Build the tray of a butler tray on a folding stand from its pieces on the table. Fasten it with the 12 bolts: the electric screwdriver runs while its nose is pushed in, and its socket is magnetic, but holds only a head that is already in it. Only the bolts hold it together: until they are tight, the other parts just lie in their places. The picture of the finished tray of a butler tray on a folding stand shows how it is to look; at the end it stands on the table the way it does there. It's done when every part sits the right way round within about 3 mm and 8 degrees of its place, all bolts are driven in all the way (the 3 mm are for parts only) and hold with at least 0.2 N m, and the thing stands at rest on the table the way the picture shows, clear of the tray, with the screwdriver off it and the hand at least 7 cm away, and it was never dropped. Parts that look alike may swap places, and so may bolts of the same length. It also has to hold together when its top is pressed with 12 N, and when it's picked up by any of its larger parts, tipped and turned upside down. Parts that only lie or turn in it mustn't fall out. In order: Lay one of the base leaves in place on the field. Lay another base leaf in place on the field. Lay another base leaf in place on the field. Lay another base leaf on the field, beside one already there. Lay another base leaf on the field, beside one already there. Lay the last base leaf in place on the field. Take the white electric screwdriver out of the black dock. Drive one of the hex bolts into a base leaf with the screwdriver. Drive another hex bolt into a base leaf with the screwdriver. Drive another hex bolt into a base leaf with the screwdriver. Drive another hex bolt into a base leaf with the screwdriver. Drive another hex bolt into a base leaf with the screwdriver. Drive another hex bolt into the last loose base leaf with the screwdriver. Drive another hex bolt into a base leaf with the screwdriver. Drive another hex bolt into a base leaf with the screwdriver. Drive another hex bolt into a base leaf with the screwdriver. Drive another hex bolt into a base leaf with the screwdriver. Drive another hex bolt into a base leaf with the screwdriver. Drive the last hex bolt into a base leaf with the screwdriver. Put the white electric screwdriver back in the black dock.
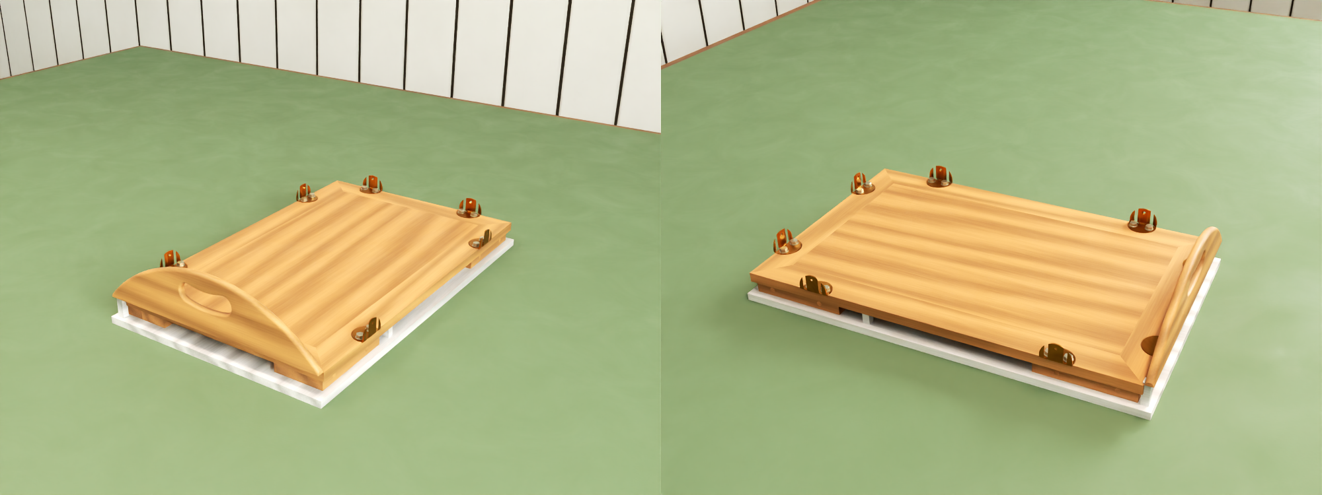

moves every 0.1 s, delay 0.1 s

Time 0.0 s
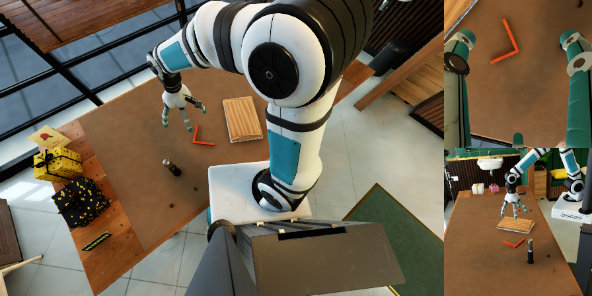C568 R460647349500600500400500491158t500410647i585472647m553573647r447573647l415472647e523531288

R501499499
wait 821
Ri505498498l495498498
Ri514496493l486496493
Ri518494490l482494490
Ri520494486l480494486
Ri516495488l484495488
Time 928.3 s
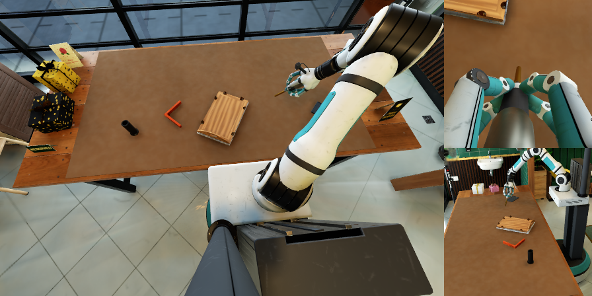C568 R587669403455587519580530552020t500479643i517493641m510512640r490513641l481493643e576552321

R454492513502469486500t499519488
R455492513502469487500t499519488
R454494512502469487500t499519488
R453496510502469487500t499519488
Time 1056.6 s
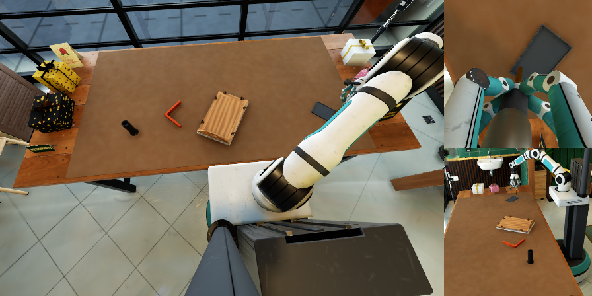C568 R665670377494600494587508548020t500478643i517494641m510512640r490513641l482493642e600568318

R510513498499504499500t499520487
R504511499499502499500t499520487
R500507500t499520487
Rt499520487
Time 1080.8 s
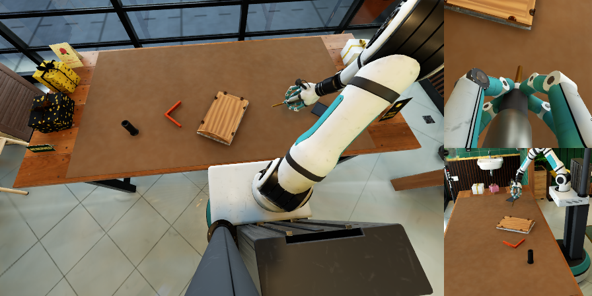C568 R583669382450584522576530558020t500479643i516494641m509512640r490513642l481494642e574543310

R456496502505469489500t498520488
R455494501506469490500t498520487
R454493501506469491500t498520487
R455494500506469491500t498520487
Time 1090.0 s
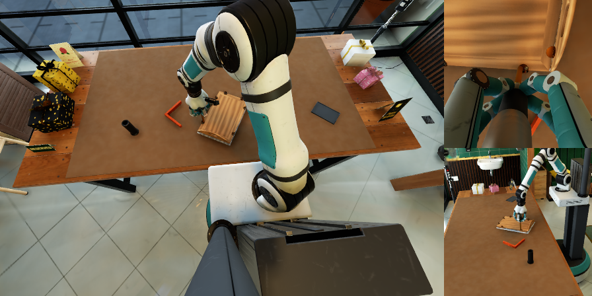C568 R474677372505600506403506475020t500479643i517494641m510512640r490513641l482494642e514543310

Rt498519488
R502504498t498519488
Rt498519488
Rt498519489
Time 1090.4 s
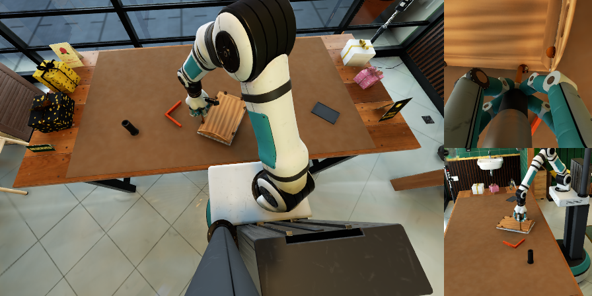C568 R475677372505600507403506475020t500479643i517494641m509512640r490513641l482494642e514543310

Rt498519489
R501504499t498519489
Rt498519489
Rt498519488
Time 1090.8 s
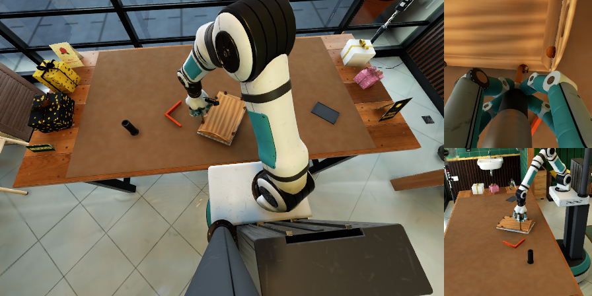C568 R474678372505600506403506475020t500479643i517494641m509512640r490513641l482494642e514543310

Rt498519488
Rt498519488r511479482l525503483
Rt499519488i480509486l525500484
R502502499t499519488
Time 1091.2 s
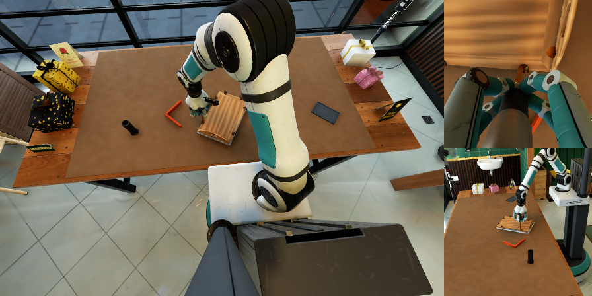C568 R474678372505600507403506475020t500478643i517493641m511511640r491514641l482495642e514543310

R502499499t499519488
R502496498t499519488
Rt499519488i480508486m486486486
R501500499t499519488r510478482
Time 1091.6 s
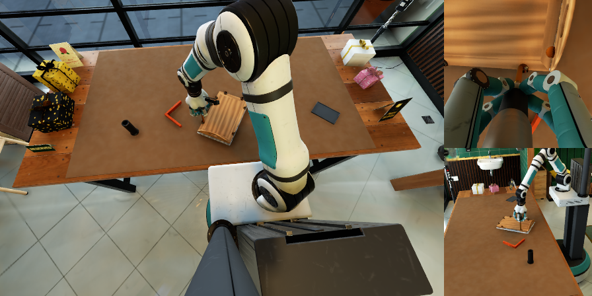C568 R475677372505600506403506475020t500478643i517493641m510512640r491513641l482494642e514542309

Rt499519488
Rt499519488
Rt499519488
Rt499519488r511479483
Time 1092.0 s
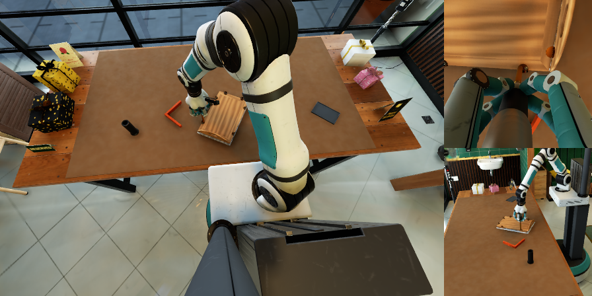C568 R475677372505600506403506475020t500478643i517494641m510512640r490513641l482494642e514542309

Rt499519488
Rt499519488
Rt499519488
Rt499519488
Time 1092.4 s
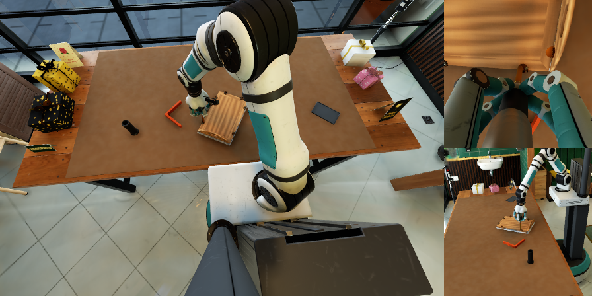C568 R475677372505600506403506475020t500478643i517494641m510512640r490513641l482494642e514542309

Rt499519488
Rt499519488
Rt499519488
Rt499519488l525502484
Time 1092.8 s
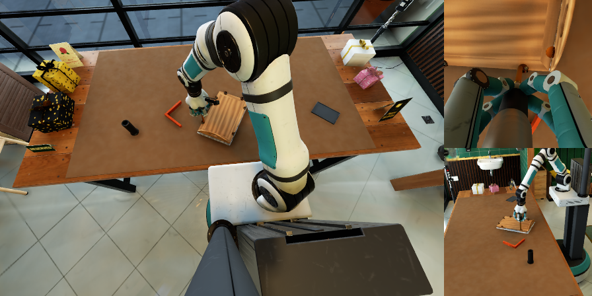C568 R475677372505600506403506475020t500478643i517494641m510512640r490513641l482494642e514542309

R504499499501500503500t499519488
R510499498501500509500t499519488
R515499498501500515500t499519488
R518499498501500517500t499520488
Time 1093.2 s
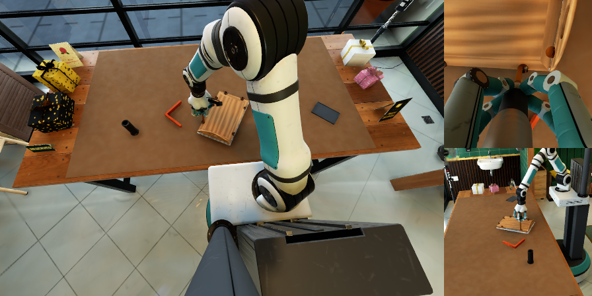C568 R478677372493599507403495475020t500478643i517493641m510512640r490513641l482493642e519540308

R517500498501500516500t499520488
R516501498500500516500t499520488r511479483
R516502499500500516500t499520488
R516503499501500516500t499520488
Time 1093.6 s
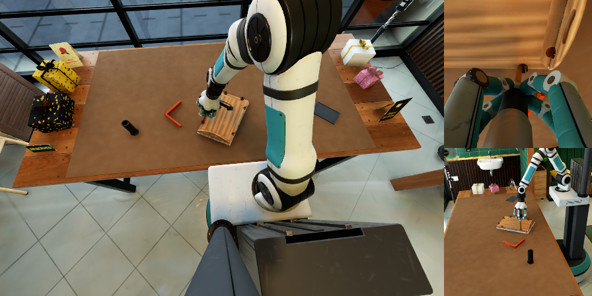C568 R484678371470595508407473475020t500478643i517494641m510512640r490513641l482493642e527537308

R513502499501500514500t499520488i479507486
R507499499501500508500t499520488
R502497499500500503500t499520488l525503484
R500496499t499520488
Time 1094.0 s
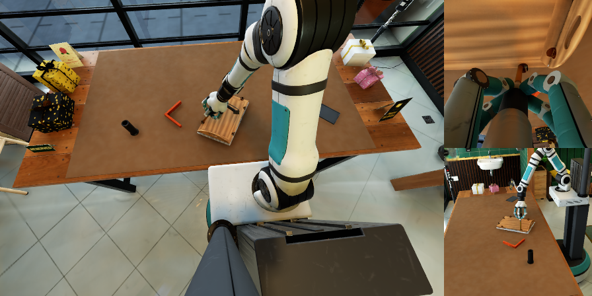C568 R487678371458590510411461475020t500478643i517494641m509512640r489513641l482493642e531538310

R501494499t499520488
R504489499t499520488
R506487499t499520488
R504491499t499520488
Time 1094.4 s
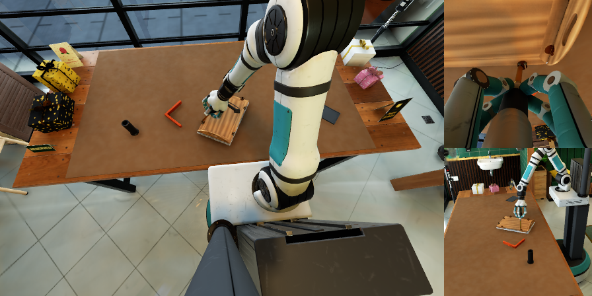C568 R488675371458590509411461475020t500478643i517494641m509512640r489513641l482493642e532536307

R502496499t499520488m488485487l525504484
Rt499520488
Rt499520488
Rt499520488
Rt499520488
Rt499520488i479506486
Rt499520488
Rt499520488
Rt499520488
Rt499520488
Rt499520488m488484487
Rt499520488
Rt499520488
Rt499520488
Rt499520488
Rt499520488l525505484
Rt499520488
Rt499520488
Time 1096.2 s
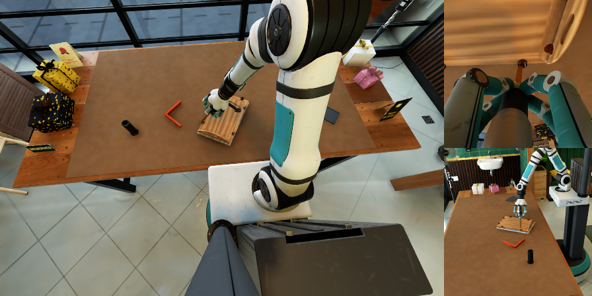C568 R488674371458590509411461475020t500478643i517494641m509512640r490513641l482493643e533536307

Rt499520488
Rt499520488
Rt499520488
Rt499520488
Rt499520488i479506486r512480484
Rt499520488
Rt499520487m488484486
Rt499520487r512480483
Rt499520487
Rt499520487
Rt499520487
Rt499520488
Rt499520488
Rt499520487
Rt499520487i478505485
Rt499520487
Rt499520488
Rt499520488
Rt499520488
Rt499520488
Rt499520488
Rt499520488
Rt499520488
Rt499520488
Rt499520488
Rt499520488
Rt499520488
Rt499520488
Rt499520488
R501488499t499520488
R501475499t499520488
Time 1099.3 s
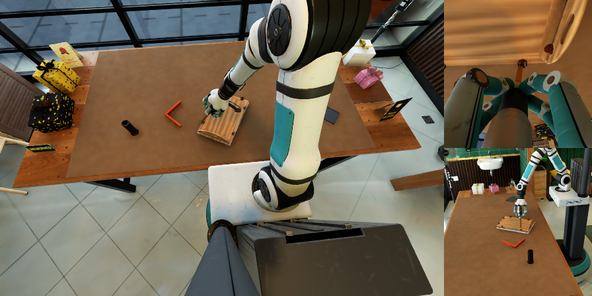C568 R488673371458590509411461475020t500478643i517493641m510512640r490513641l482493643e533535305

R501467498t499520488
R502466498t499520488
R502475498t499520488r511480484
R501489499t499520488
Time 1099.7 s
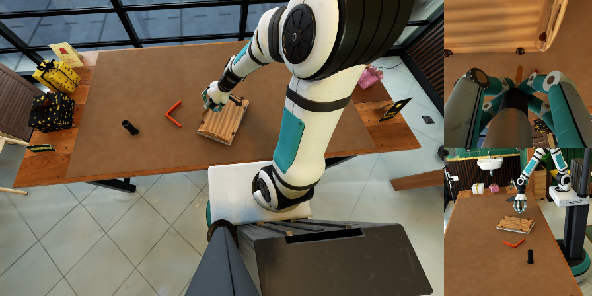C568 R488660371458590510411461475020t500478643i517493641m510512640r490513641l482493643e536531296

Rt499520488
Rt499520488
Rt499520488
Rt499520488 B501501500
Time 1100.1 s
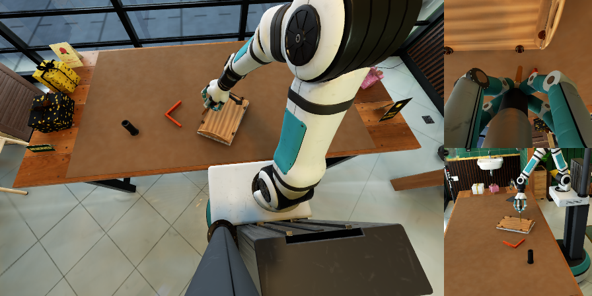C568 R488660371458590509411461475020t500478643i517493641m510512640r490513641l482493643e536531296

Rt499520488 B505509500
Rt499520488 B513523500
Rt499520488 B520535500
Rt499520488 B523540501
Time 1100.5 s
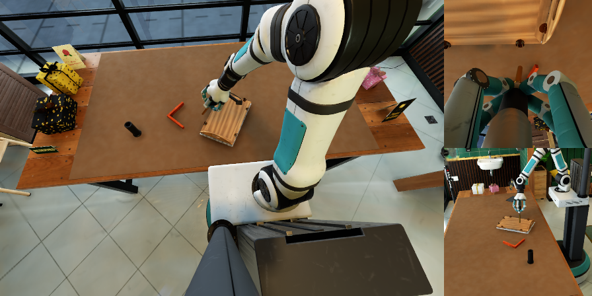C568 R487660371457590509412461475020t500478644i517493641m510512640r490513641l482493643e534531297

Rt499520488 B522538501
Rt499520488 B518530500
Rt499520488 B510517500
R505496498t499520488
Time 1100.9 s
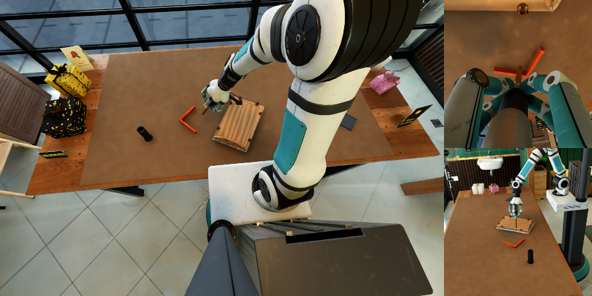C568 R489660370458590509411461475020t500478643i517493641m510512640r490513641l482493643e538530295

Rt499520488
Rt499520488
Rt499520488
Rt499520488
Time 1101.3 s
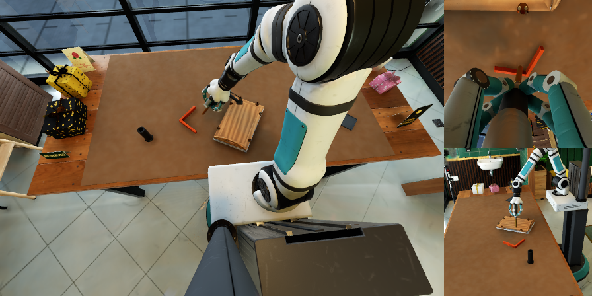C568 R488660371458590509411461475020t500478643i517493641m510512640r490513641l482493643e536531296

Rt499520488
Rt499520488
Rt499520488
Rt499520488
